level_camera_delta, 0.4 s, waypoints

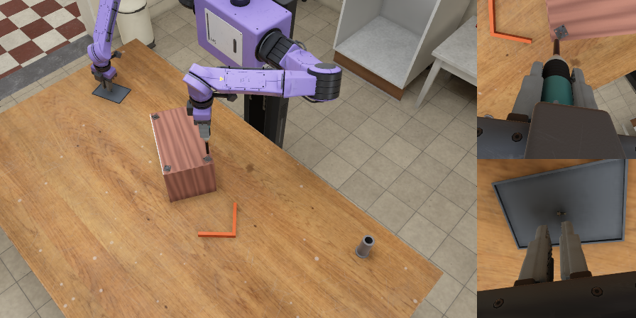R -583 1314 1351, -12 99 9, 89 15 -42, 14. L -107 1009 847, 0 100 0, 1 0 100, 31. Base. Camera 2122, 0 81 59, 100 0 0

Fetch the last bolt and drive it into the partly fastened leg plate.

R511502502491397481495 L500499501500500500469 B500500500
